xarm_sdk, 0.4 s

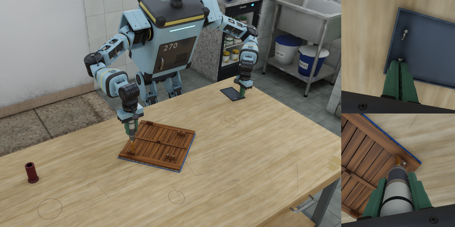R 499 -529 171, 1 1 -100, 2 -100 -1, 31. L 366 328 15, 0 0 -100, -100 10 0, 2. Base. Camera 1628 -1096 1143, -67 47 -57, 56 83 3
right.set_servo_cartesian([499.0, -529.0, 170.9, -179.7, -0.6, 1.0])
right.set_gripper_position(242)
left.set_servo_cartesian([365.8, 328.3, 15.2, -179.9, -0.3, -95.6])
left.set_gripper_position(14)
base.move(0.0, 0.0, 0.0)

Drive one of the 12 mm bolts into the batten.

right.set_servo_cartesian([496.2, -529.1, 171.0, -179.7, -0.6, 1.0])
right.set_gripper_position(11)
left.set_servo_cartesian([365.7, 328.5, 14.2, -179.9, -0.2, -95.6])
left.set_gripper_position(0)
base.move(0.1, -0.1, 0.0)
